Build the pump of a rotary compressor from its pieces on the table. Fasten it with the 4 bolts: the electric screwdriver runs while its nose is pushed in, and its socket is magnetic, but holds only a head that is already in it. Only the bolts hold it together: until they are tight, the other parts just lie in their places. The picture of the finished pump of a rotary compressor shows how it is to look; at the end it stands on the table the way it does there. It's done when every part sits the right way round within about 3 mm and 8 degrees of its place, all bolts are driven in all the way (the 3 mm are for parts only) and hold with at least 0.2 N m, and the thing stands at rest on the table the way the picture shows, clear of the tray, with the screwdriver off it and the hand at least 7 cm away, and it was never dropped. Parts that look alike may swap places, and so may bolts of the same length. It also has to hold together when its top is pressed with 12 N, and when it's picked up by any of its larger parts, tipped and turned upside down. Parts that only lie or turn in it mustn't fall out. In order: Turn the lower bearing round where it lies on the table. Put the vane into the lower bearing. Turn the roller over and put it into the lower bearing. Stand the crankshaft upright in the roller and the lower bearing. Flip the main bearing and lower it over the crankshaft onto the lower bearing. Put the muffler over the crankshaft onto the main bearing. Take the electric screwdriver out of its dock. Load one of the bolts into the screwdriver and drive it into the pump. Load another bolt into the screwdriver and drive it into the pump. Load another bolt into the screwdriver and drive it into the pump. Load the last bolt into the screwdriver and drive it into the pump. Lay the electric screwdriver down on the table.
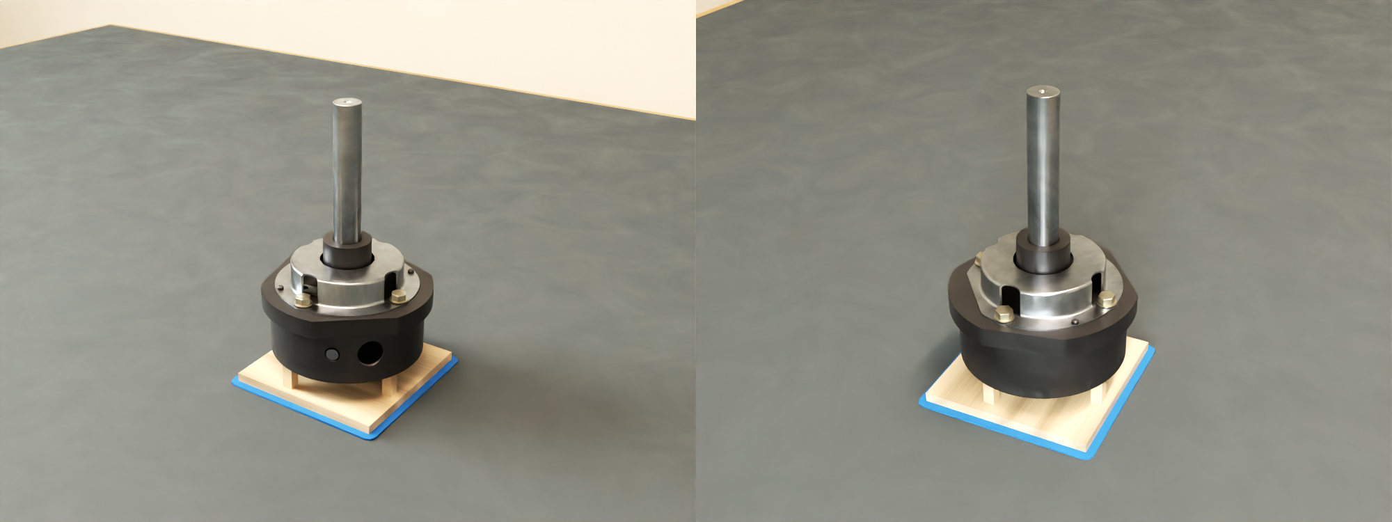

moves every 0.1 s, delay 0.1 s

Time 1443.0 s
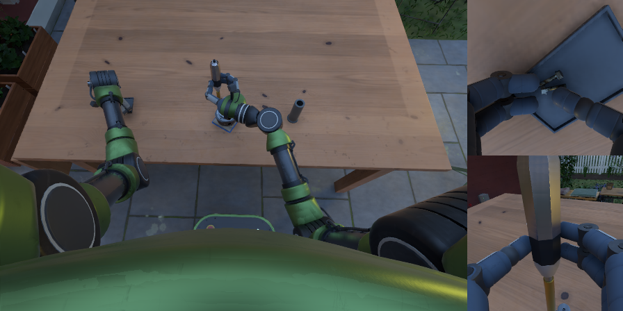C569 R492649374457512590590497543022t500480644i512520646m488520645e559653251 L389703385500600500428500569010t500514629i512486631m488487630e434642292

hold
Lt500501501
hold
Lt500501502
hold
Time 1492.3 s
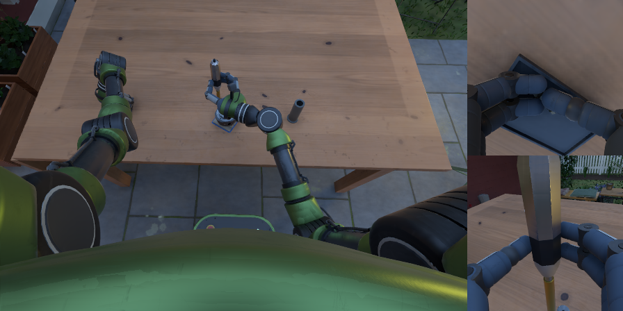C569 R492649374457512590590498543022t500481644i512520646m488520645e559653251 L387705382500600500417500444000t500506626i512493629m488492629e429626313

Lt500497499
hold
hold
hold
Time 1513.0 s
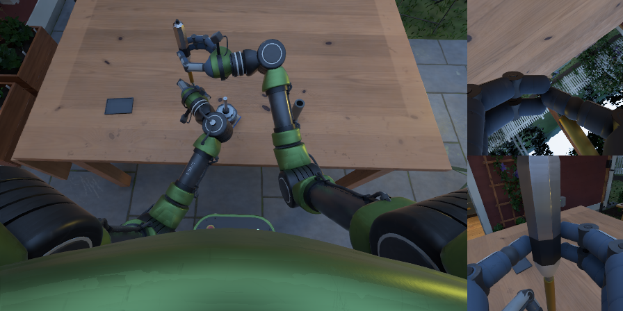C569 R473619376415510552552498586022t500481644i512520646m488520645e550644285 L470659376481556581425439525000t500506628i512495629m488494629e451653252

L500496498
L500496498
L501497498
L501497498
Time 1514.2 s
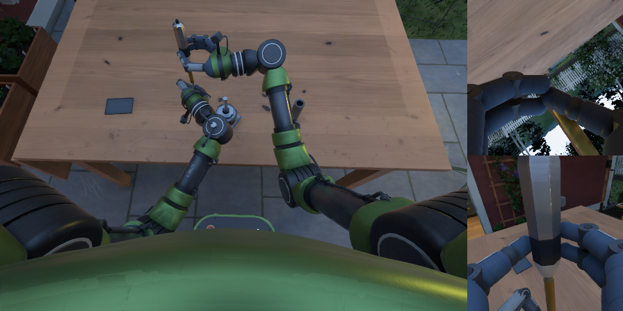C569 R473619376415510552552499586022t500481644i512520646m488520645e550644285 L471657375480549585426436520000t500506628i512495629m488495629e450653250

L500500501511500503500m500501500
L500500501512500503500
L500500501512500503500
L500500501511500503500
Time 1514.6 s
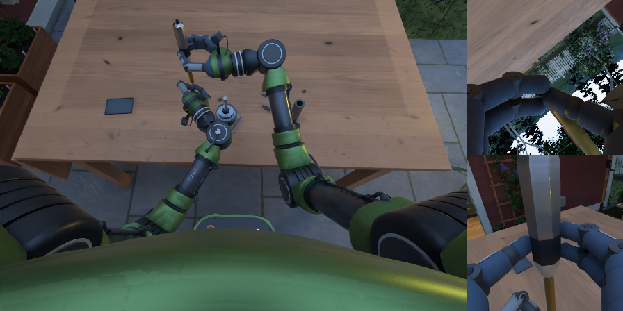C569 R473619376415510552552498586022t500481644i512520646m488520645e550644285 L470657376479538590428432512000t500506628i512495629m488495629e450653250

L500499501510501503500
L500499501508501502500
hold
L500499500503500501500
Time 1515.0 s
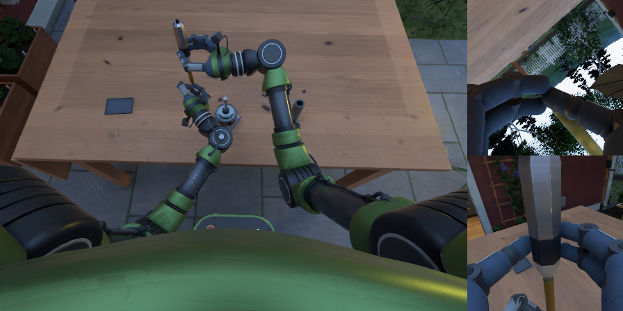C569 R473619376415510552552499586022t500481644i512520646m488520645e550644285 L470657376478526594430429504000t500506628i512495629m488495629e450653250

hold
hold
hold
hold
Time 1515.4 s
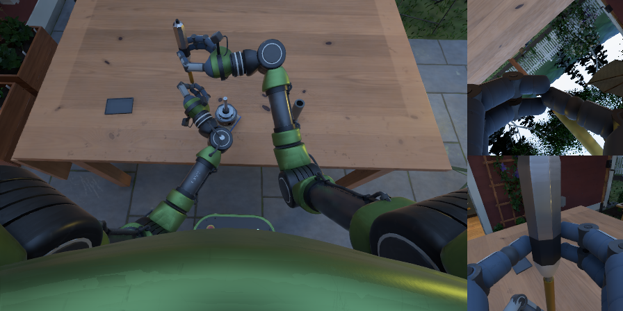C569 R473619376415510552552499586022t500481644i512520646m488520645e550644285 L470657377478524595431428502000t500506628i512495629m488495629e450653250

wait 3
L500500499t500499500
L500502499
L500503498
L501503498
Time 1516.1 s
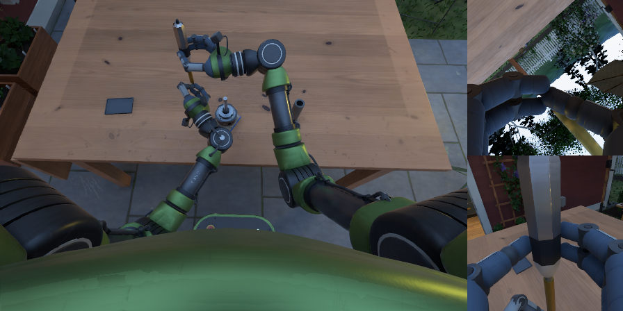C569 R473619376415510552552499586022t500481644i512520646m488520645e550644285 L470658377478524594431428502000t500506628i512495629m488495629e450653250

L502503498
Rm500480492 L502502498i500500501m500500501
Lt500500501
hold
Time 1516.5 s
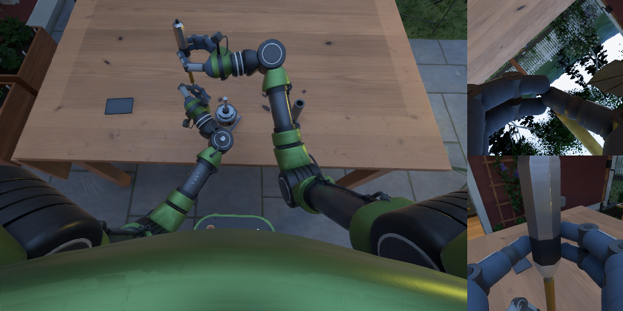C569 R473619376415510552552499586022t500481644i512520646m488520645e550644285 L471659376478524595431428502000t500506629i512495630m488495630e450653250

L500500499t500499500
hold
hold
hold
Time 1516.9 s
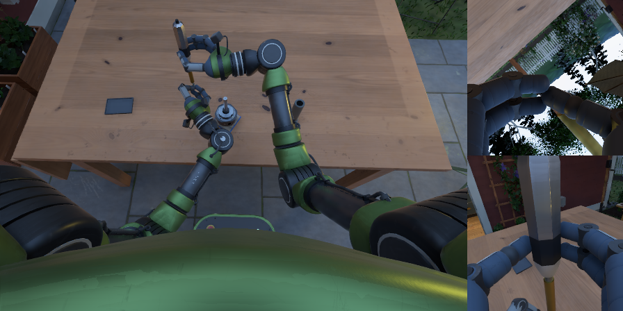C569 R473619376415510552552498586022t500481644i512520646m488520645e550644285 L470659376478524595431428502000t500506629i512495631m488495630e450653250

hold
Lm500501500
hold
hold
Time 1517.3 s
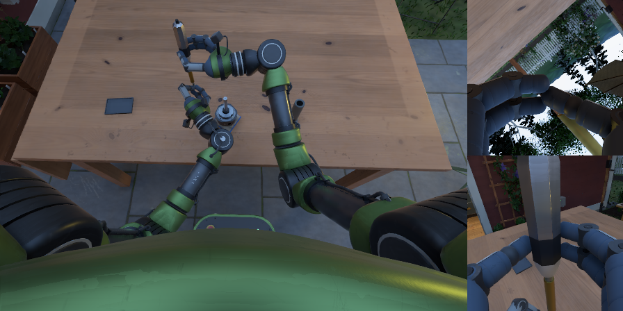C569 R473619376415510552552498586022t500481644i512520646m488520645e550644285 L470659376478524594431428502000t500506629i512495631m488495631e450653250

hold
hold
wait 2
Ri500479491
hold
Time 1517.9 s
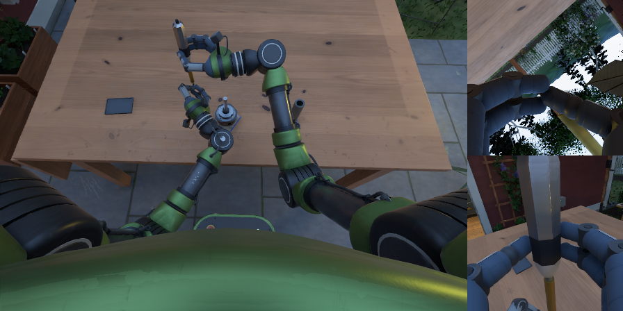C569 R473619376415510552552498586022t500481644i512520646m488520645e550644285 L470659376478524594431428502000t500506629i512495631m488495631e450653250

hold
hold
hold
hold
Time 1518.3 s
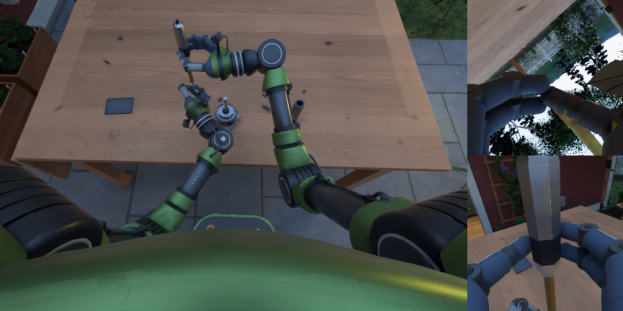C569 R473619376415510552552498586022t500480644i512520646m488520645e550644285 L470659376478524594431428502000t500506629i512495631m488495631e450653250

hold
hold
hold
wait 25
L501500499t500498499i500502499m500502499
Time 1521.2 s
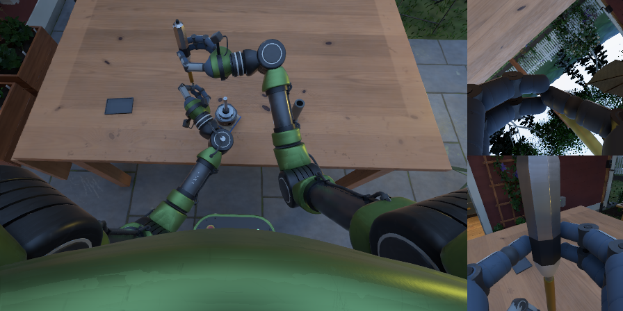C569 R473619376415510552552498586022t500480644i512520646m488520645e550644285 L470659376478524594431428502000t500506629i512495631m488495631e450653250

L500502499t500496497i500504498m500503498
L500504499t500494496i500505497m500505497
L499508499501500500500t500497498i500503498m500503498
L499511498502500499500t500498499i500502499m500502499
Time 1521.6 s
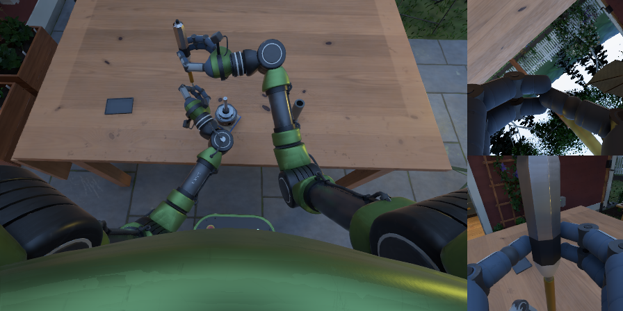C569 R473619376415510552552498586022t500480644i512520646m488520645e550644285 L470660376478524595431428502000t500504628i512497630m488496630e450653250

L498513498503500499500
L498514498
Ri500480492 L498511498502499500500
L499507499
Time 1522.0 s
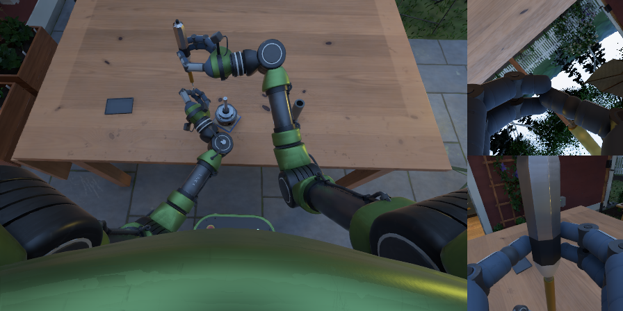C569 R473619376415510552552498586022t500480644i512520646m488520645e550644285 L470665376478522595430429500000t500504628i512496630m488496630e450653250

L500503499
hold
hold
hold
hold
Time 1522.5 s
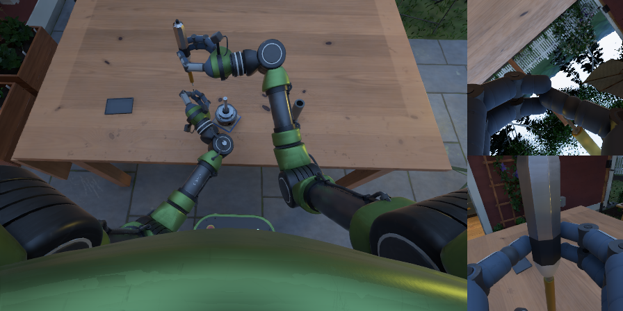C569 R473619376415510552552498586022t500480644i512520646m488520645e550644285 L470666376477521595430428499000t500504628i512496630m488496630e450653250

hold
hold
hold
hold
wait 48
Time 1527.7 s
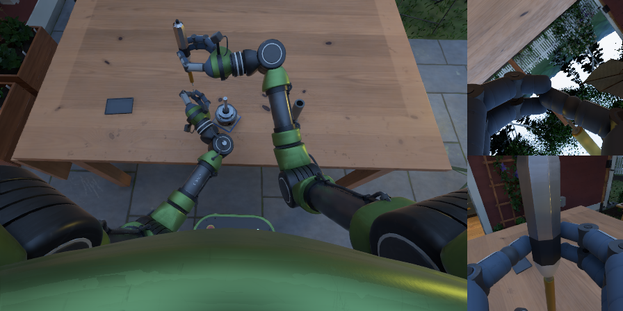C569 R473619376415510552552498586022t500480644i512520646m488520645e550644285 L470666376477521595430428499000t500504628i512496630m488496630e450653250

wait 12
L500498499498500499500
L500497499495499499500
L501495499490499498500
L502493498486498497500
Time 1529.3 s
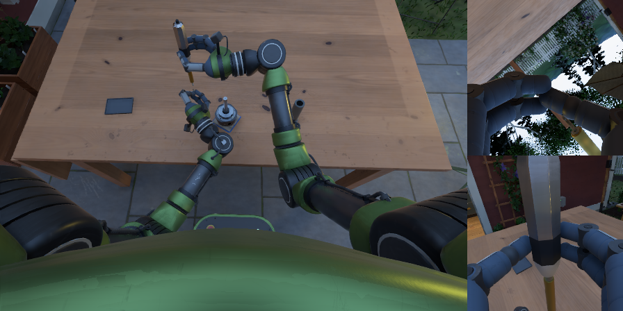C569 R473619376415510552552498586022t500480644i512520646m488520645e550644285 L469666376477525594430429501000t500504628i512496630m488496630e450653250

L502491498483498496500
L503491498481498496500
L504491498481498497500
L504492498483499497500
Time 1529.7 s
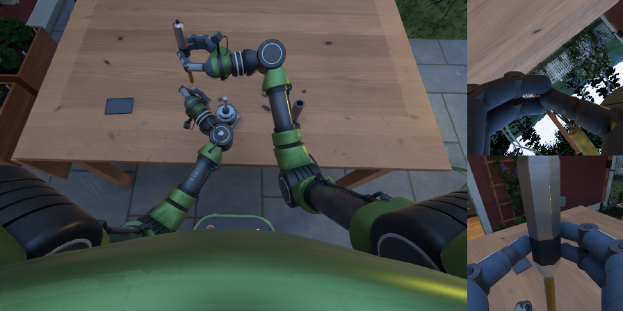C569 R473619376415510552552498586022t500480644i512520646m488520645e550644285 L470663376476546586426434515000t500504628i512496630m488496630e451653252

L504493498487499498500
L503495498491500498500
L502497498495500499500
hold
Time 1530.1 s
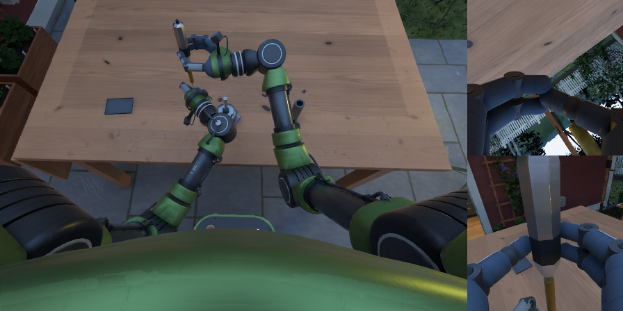C569 R473619376415510552552498586022t500480644i512520646m488520645e550644285 L471662375477557579425438523000t500504628i512496630m488496630e453653254

Rt500524489
hold
hold
hold
L500499499
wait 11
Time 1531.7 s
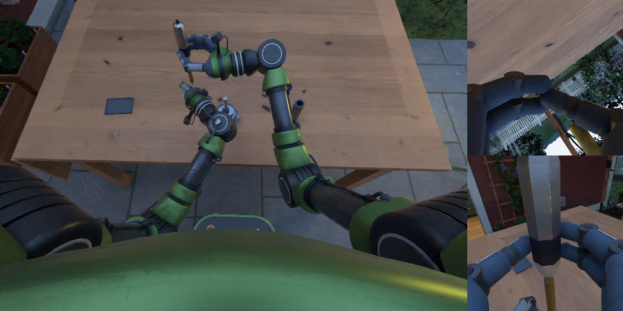C569 R473619376415510552552498586022t500481644i512520646m488520645e550644285 L471662375477558579425439523000t500504628i512496630m488496630e453653254

hold
hold
hold
hold
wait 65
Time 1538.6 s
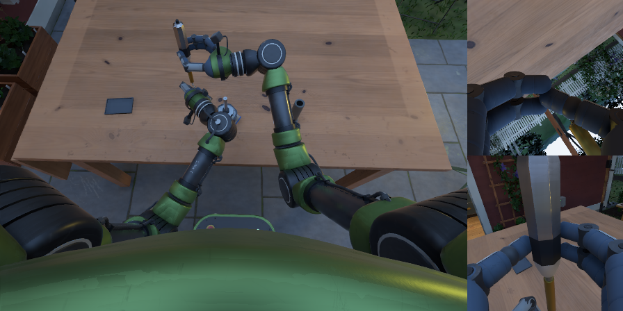C569 R473619376415510552552498586022t500481644i512520646m488520645e550644285 L471662375477558579425439523000t500504628i512496630m488496630e453653254

hold
hold
hold
hold
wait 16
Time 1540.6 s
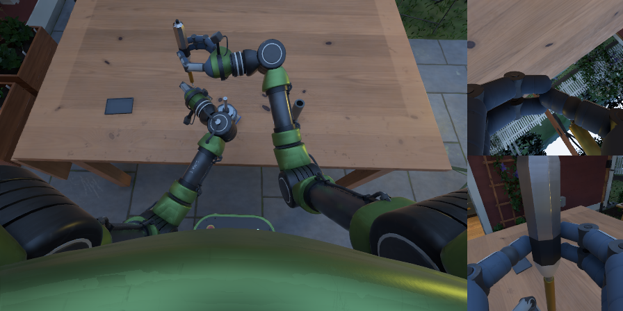C569 R473619376415510552552498586022t500481644i512520646m488520645e550644285 L471662375477558579425439523000t500504628i512496630m488496630e453653254

hold
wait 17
L500500499
L500502499
L500503497
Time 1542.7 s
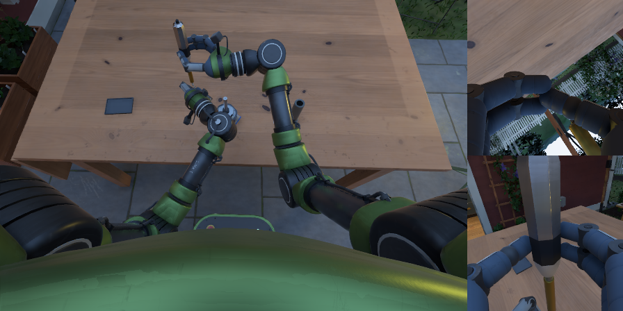C569 R473619376415510552552498586022t500481644i512520646m488520645e550644285 L471662375477558579425439523000t500504628i512496630m488496630e453653254

L501503493501499500500
L501502490502497498500
R500498499 L500502487504495495500
R503499499 L496502486507490491500
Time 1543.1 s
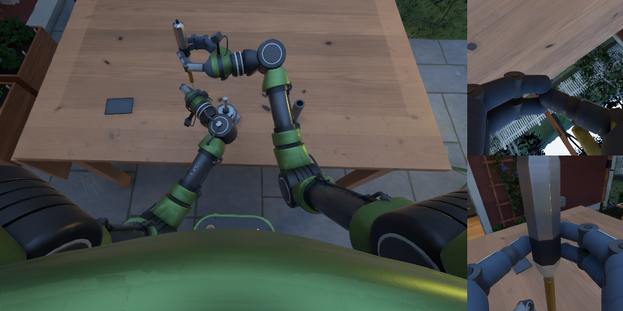C569 R473619376415510552552498586022t500481644i512520646m488520645e550644285 L472663373476557579423439521000t500504628i512496630m488496630e452653253

R506500499500502500500 L491503485511486488500
R513506499500503500500 L484505488515481484500
R521511499500505500500 L479507492519478482500
R530519500500507500500 L473510497521475480500
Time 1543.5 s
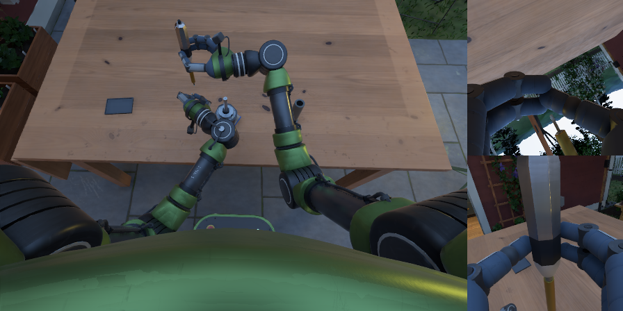C569 R475620376416510553554499584022t500481644i512520646m488520645e551645283 L468665369471550582413450500000t500504628i512496630m488496630e452653252

R537527500500509500500 L469512500522474479500
R542534500500510500500 L466514501522473479500
R545538499500510500500 L464515502522473480500
R544540498500510499500 L462516503523472480500
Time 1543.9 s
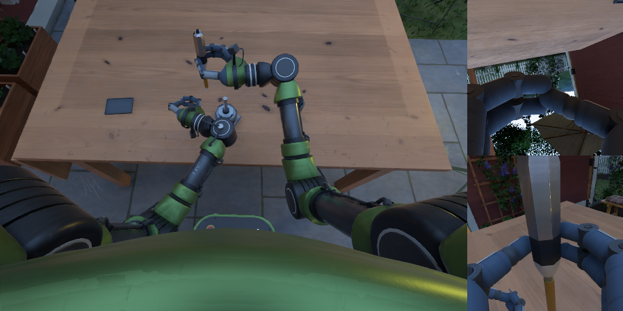C569 R486628376421510560561499580022t500481644i512520646m488520645e555648276 L458668369459539582409473468000t500504628i512496630m488496630e453653255

R541540497500510499500 L461517504523472480500
R534536496500508499500 L460517505522472480500
R527530496500507500500 L460517505522472480500
R518522497 L460516506522472480500
